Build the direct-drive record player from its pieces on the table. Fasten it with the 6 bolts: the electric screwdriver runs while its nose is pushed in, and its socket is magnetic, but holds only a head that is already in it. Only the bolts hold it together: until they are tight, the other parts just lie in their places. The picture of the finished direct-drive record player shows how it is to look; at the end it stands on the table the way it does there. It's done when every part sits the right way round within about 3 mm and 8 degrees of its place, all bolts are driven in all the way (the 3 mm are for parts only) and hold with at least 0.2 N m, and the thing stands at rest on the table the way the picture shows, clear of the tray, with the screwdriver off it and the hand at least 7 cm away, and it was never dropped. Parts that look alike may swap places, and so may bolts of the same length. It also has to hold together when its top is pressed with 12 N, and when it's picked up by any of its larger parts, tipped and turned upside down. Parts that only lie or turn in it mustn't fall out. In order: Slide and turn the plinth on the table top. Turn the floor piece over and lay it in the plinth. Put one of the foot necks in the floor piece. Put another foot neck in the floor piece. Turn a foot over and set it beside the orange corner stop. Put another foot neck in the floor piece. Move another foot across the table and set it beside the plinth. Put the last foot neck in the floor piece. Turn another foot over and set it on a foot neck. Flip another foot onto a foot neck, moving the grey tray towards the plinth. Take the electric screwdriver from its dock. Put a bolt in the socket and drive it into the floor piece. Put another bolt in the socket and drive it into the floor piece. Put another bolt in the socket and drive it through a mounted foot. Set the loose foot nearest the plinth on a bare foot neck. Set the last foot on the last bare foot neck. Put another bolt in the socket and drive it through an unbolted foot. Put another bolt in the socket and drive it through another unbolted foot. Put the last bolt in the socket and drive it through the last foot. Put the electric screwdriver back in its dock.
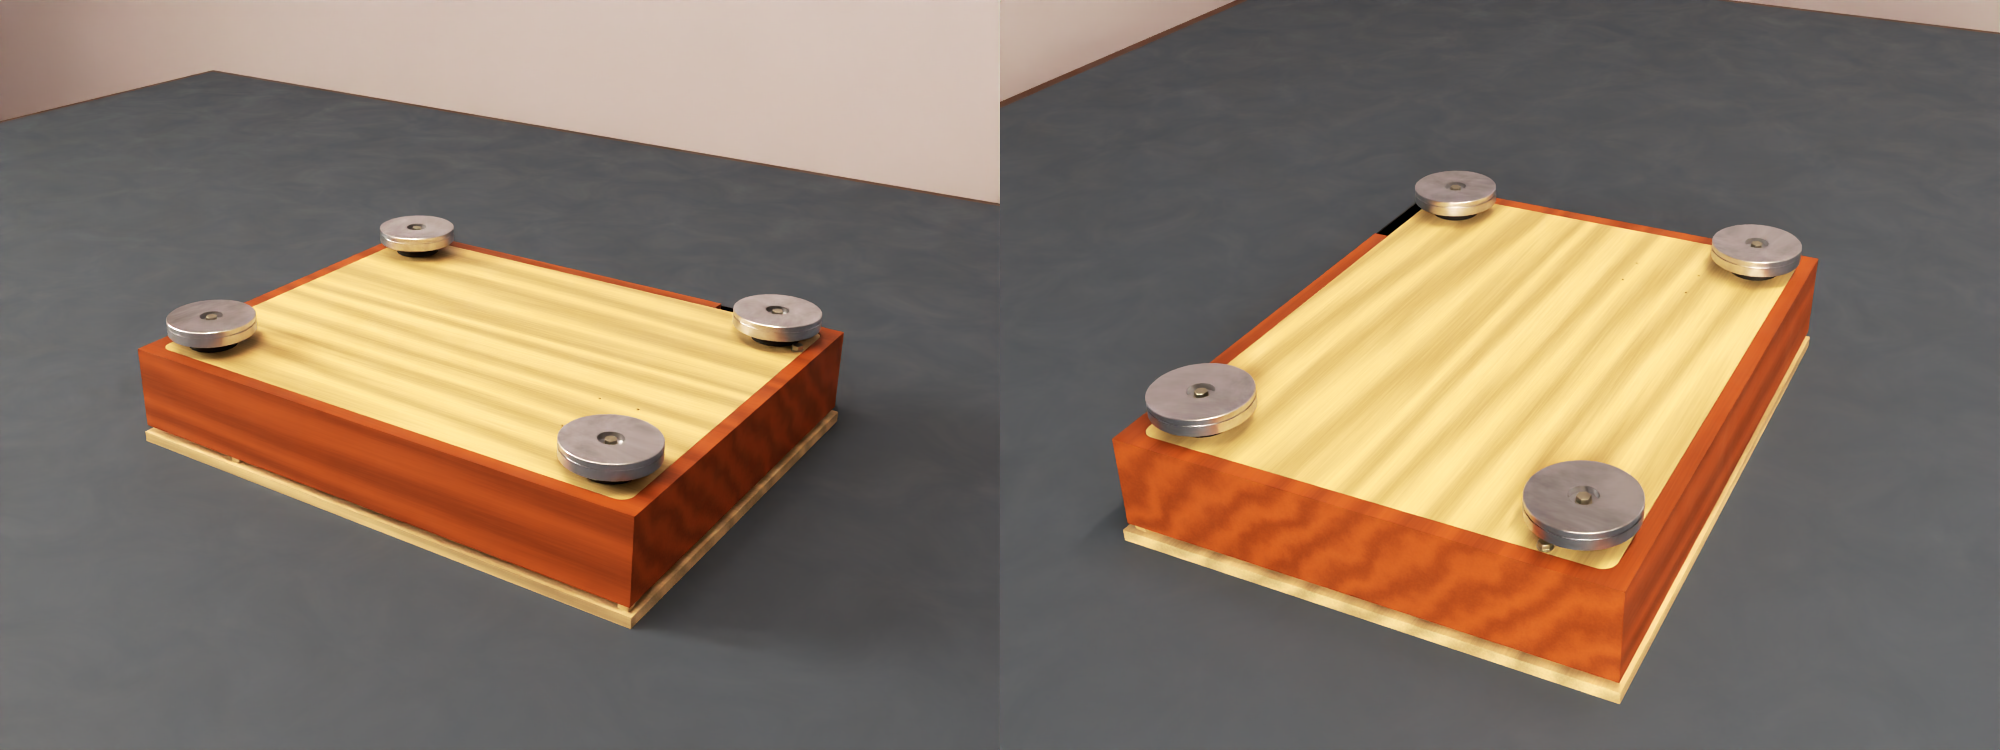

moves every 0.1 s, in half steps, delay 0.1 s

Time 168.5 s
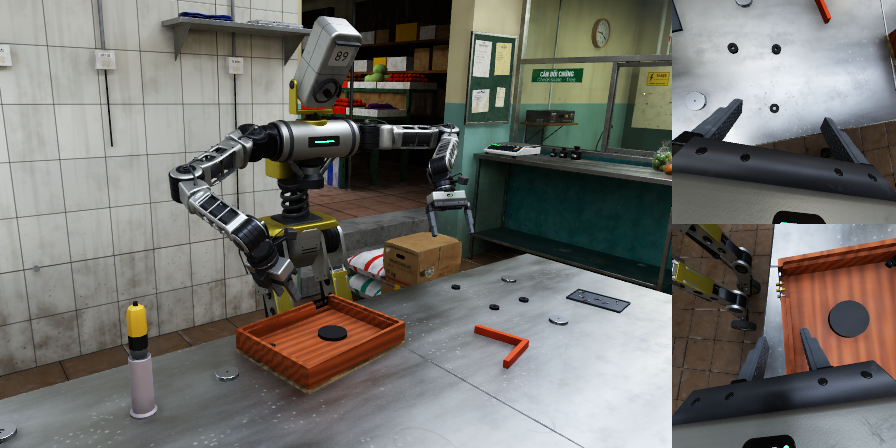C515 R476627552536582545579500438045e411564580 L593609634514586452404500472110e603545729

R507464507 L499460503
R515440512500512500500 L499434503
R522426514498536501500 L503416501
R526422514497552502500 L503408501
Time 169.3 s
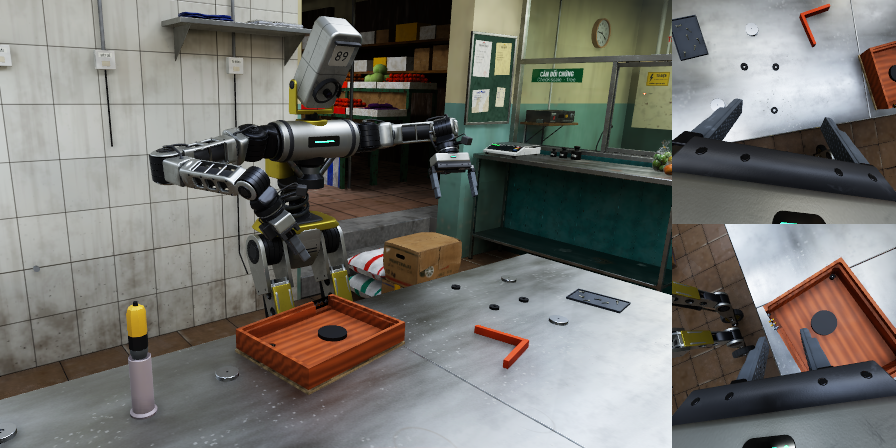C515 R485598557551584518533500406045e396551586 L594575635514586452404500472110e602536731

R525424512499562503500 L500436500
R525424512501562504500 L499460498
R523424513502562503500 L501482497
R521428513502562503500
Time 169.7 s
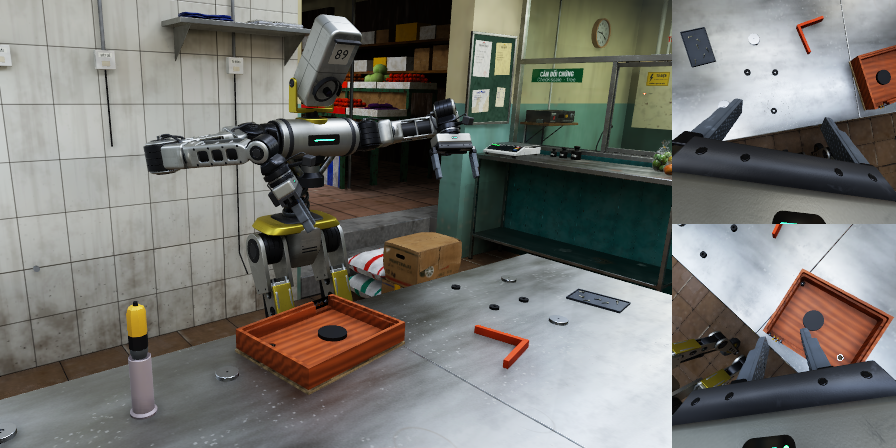C515 R490581560552585493488500401045e395547586 L594565635514587452404500472110e602533730

R521428513502560503500
R518436509501554502500
R514448507501546502500
R509464506501530502500
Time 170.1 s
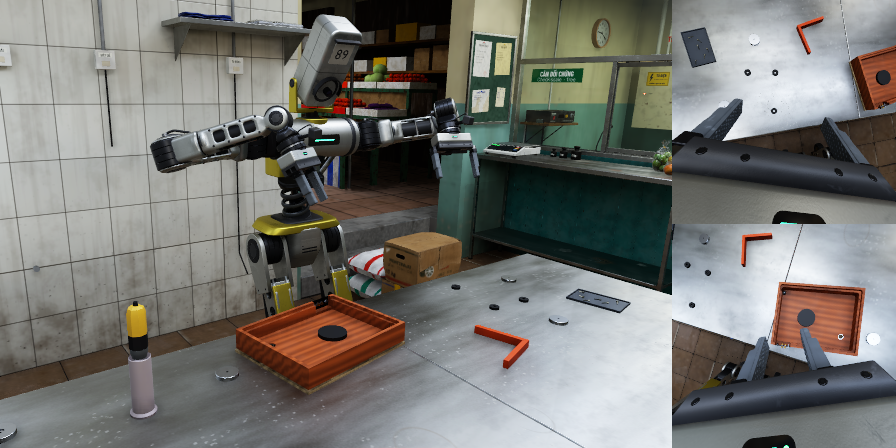C515 R494567562544586474450500414045e403545581 L594565635514586452404500472110e602533729

Re512488492
R501498502500504500500
hold
hold
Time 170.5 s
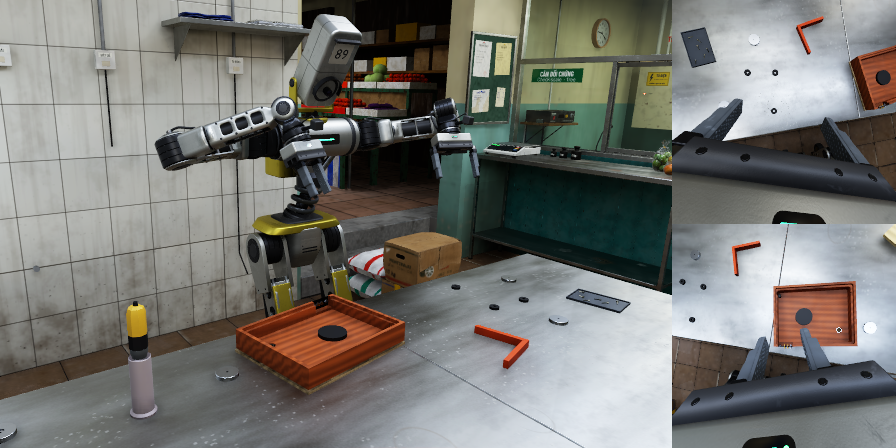C515 R495565562542586472444500417045e404543580 L594565635514586452404500472110e602533730

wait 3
R502500499 L501500502 B500500503
R507500500500498500500 L502500506501498502500 B500500508
R514500503500496500500 L506500513501496502500 B500500514
R519500504500496500500 L510500518500496500500 B500500520
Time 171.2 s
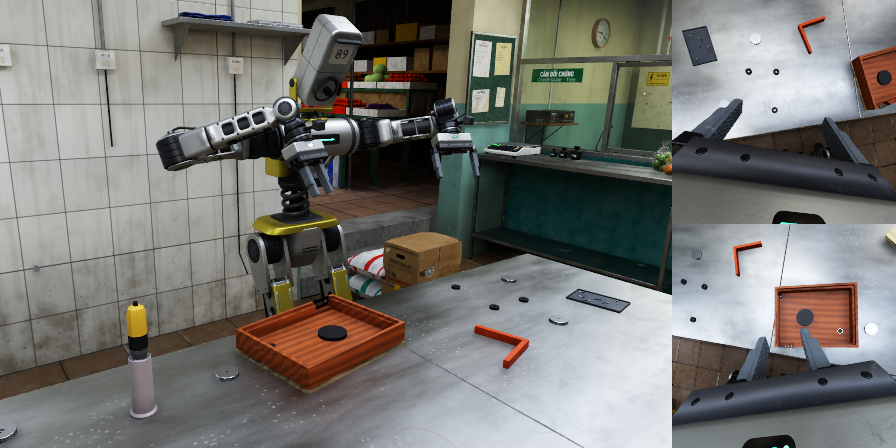C515 R498565563542586473447500415045e408543578 L595565637515587453405500470110e601534733

R522500504500494500500 L509500520499496498500 B500500526
R522500504500494500500 L508500523500494500500 B500500532
R523500506500496500500 L506500523500494500500 B500500537
R522500507500496500500 L506500523500494500500 B500500542
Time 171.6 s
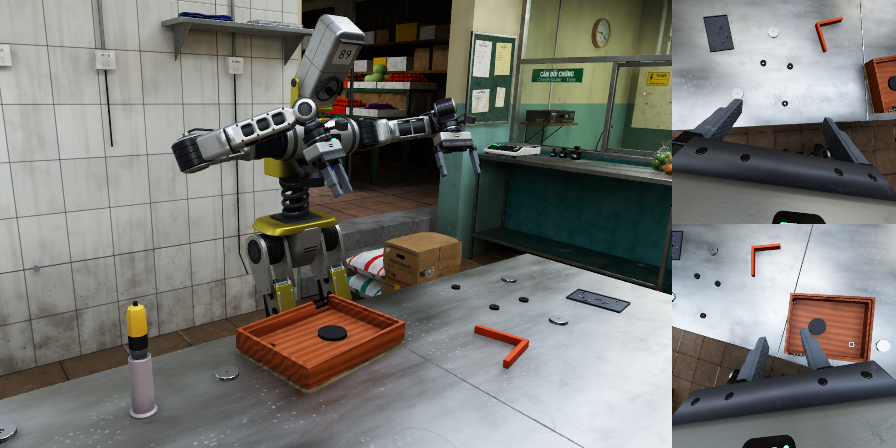C515 R513565566545587479457500410045e424544570 L600565652521587455409500458110e594535749

R520500508500494500500 L507498522500496500500 B500500548
R520500508500494500500 L505498521500496500500 B500500553
R520500508500496500500 L503500519500494500500 B500500558
R517500508500496500500 L503500519 B500500562
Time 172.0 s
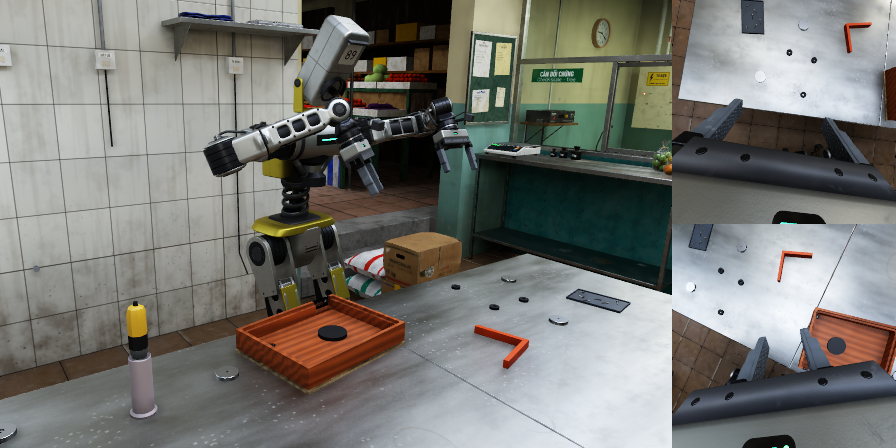C515 R535565575548587488475500403045e448544562 L605565676529587459419500442110e580536770

R516500509500496500500 L501500519500496500500 B500500566
R514500510500496500500 L500500517500496500500 B500500569
R513500508500496500500 L498500516500496500500 B500500573
R510500508 L497500514 B500500576
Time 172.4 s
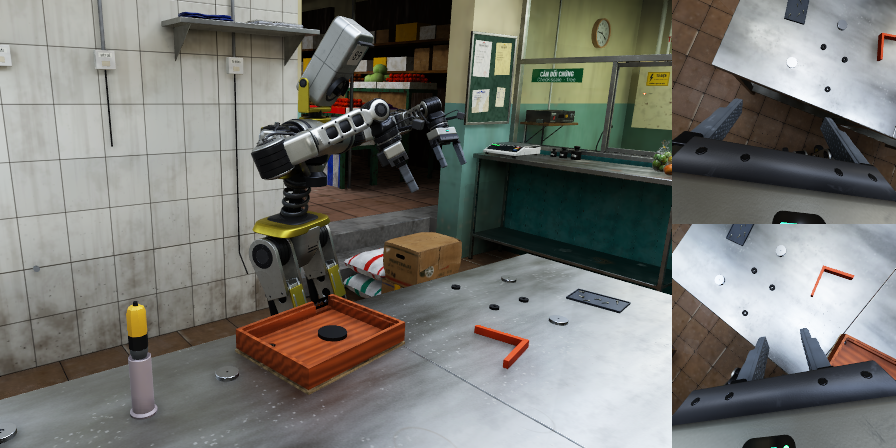C515 R560565591550587500499500400045e478544559 L604565706538586467435500424110e558537792

R509498510499498498500 L497500514500498500500 B500500578
R508498509499498498500 L498500511500498500500 B500500580
R506500508500498500500 L497500509500496500500 B500500582
R504500507 L497500507 B500500584
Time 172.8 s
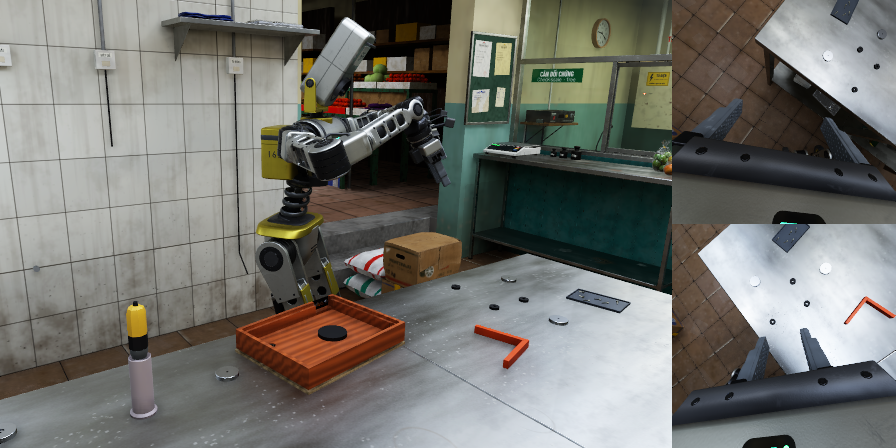C515 R583565616549587512524500403045e512544564 L595565738545586478456500410110e528538809

R503500505500498500500 L497500507 B500500584
R502500503 B500500585
R499500503 L498500501 B500500585
L498500501 B500500584
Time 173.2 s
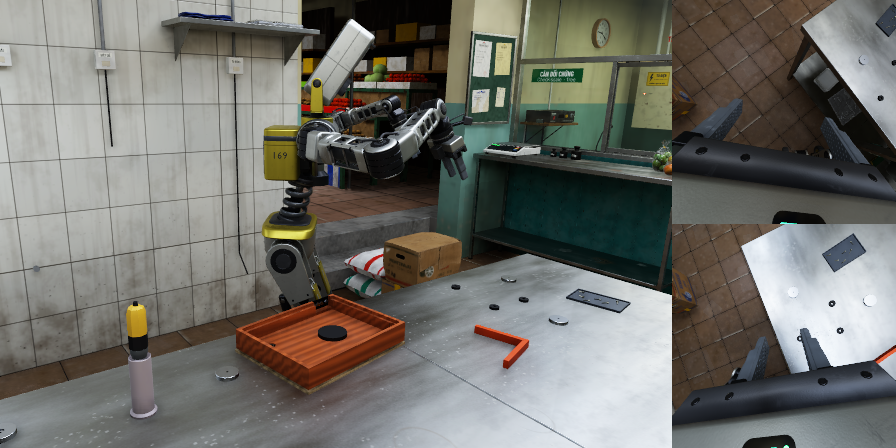C515 R598565647543587525550500413045e543544578 L578565767549586491482500402110e494539818

L500500500 B500500583
R501500497 L502500499 B500500582
R499500496 L503500498 B500500580
R498500494 L505500497 B500500578
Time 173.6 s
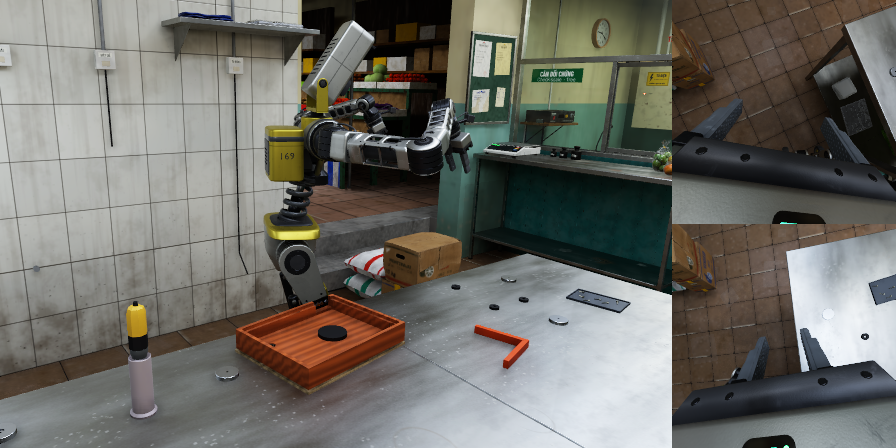C515 R605565678536587535570500428045e569544597 L555565790550586504507500400110e461538818

R499500491 L507500496501502502500 B500500576
R501500490500502500500 L508500494 B500500573
R501500490500504500500 L508500494500502500500 B500500569
R501500487 L511500495500502500500 B500500565
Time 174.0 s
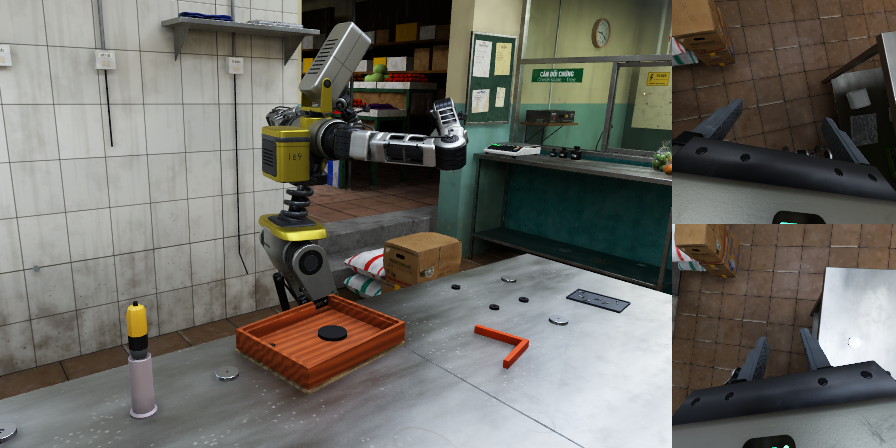C515 R604565705527587542584500445045e586544618 L531565804548587515529500404110e435538812

R502500484500504500500 L513500494500504500500 B500500561
R504500485 L514500493500504500500 B500500557
R504500485500504500500 L516500494500504500500 B500500552
R505500482500504500500 L518500495500504500500 B500500547
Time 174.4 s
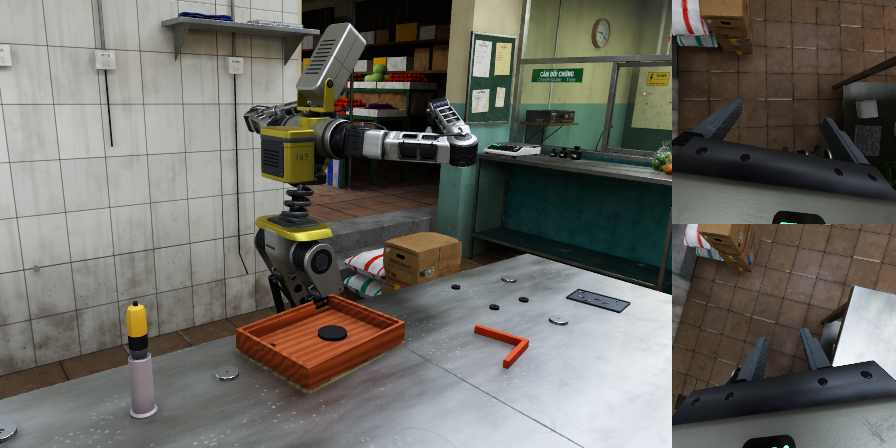C515 R599565725520587545591500459045e596544635 L512565810545587522543500410110e416537804

R507500481500504500500 L518500495500504500500 B500500542
R507500481500504500500 L518500495500504500500 B500500537
R507500481500504500500 L521500495500504500500 B500500531
R508500480500506500500 L521500495500506500500 B500500525
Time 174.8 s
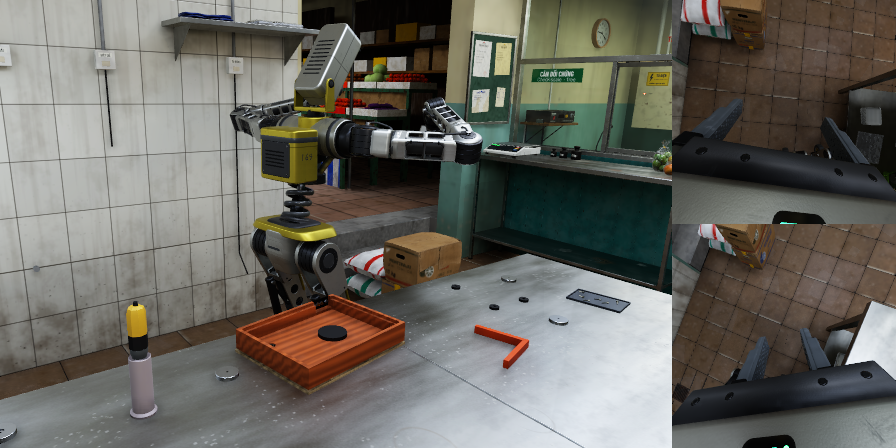C515 R596565735516587547595500467045e601544645 L501565813543587526551500414110e407536798

R510500479501506502500 L524500496500506500500 B500500520
R509500477500504500500 L524500496500504500500 B500500514
R509500477500504500500 L524500496500504500500 B500500507
R509500477500506500500 L524500496500506500500
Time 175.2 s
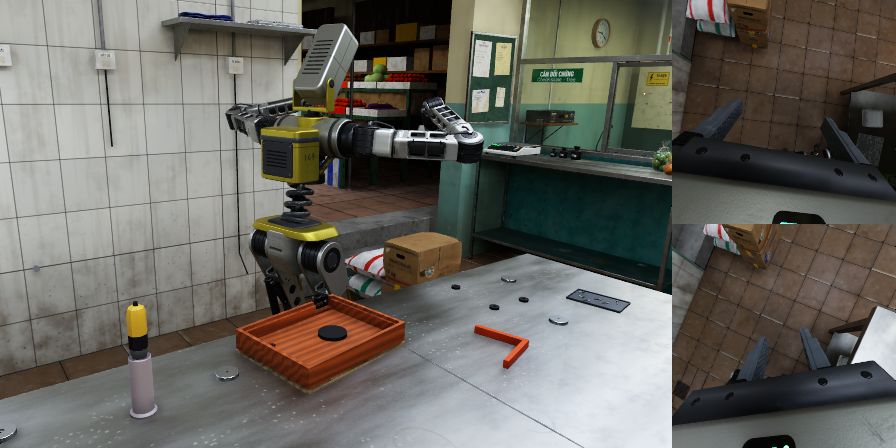C515 R595565737515587547595500469045e601544645 L499565813542587526553500415110e406535797

R508500480500506500500 L521498495500506500500
R505500487 L515500497
R503500493500502500500 L506500498500502500500
hold
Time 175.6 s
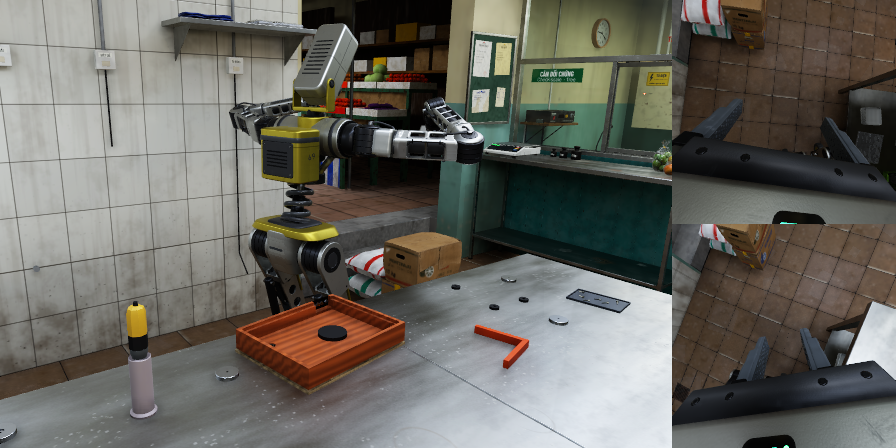C515 R596565733517587547594500466045e601544642 L503565813543587525550500413110e409534799

R502500499 L500500500
hold
R500500500
hold
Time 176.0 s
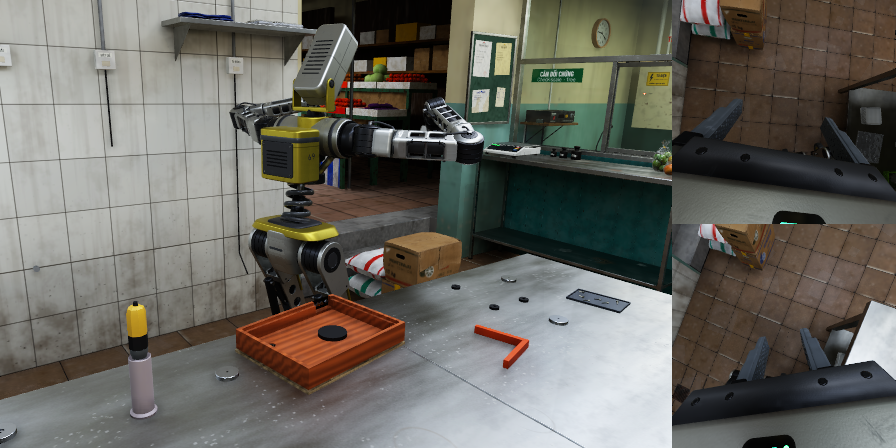C515 R596565733517587547594500466045e600544641 L503565813543587525550500413110e409534799

L500500500
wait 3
B497500500
B489500500
B479500501
L496498498 B468500502
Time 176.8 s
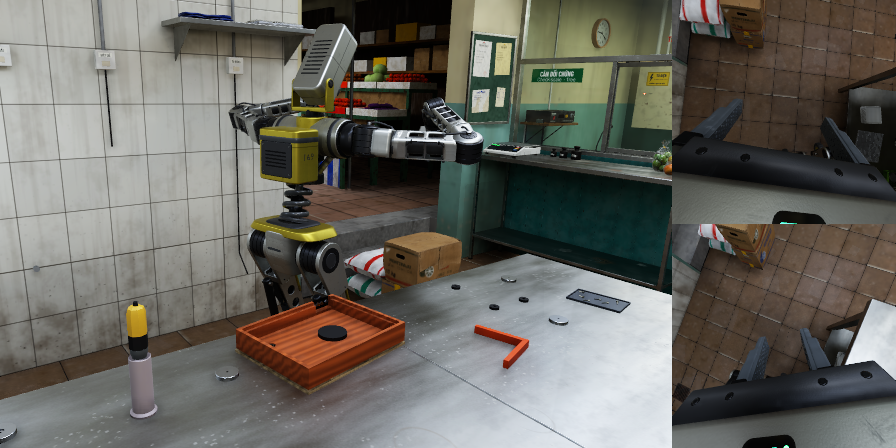C515 R594566730517587547594500466045e598544638 L500565810543587525550500413110e406534795

R497498499 L494498499 B458500502
B450500502
B443500502
B438500502
